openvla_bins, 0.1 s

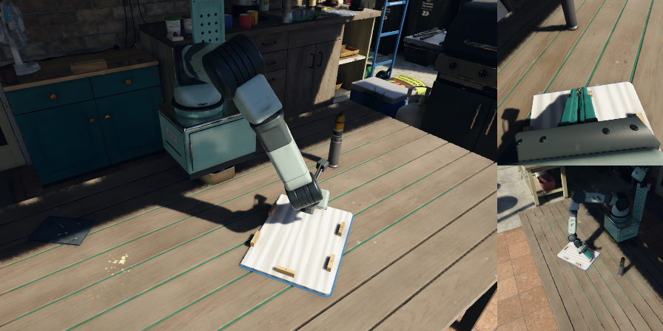R 195 101 1033, 29 18 94, 92 21 -33, 6. Camera 697, 1 -84 -55

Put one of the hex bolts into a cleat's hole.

128 129 128 128 128 128 1
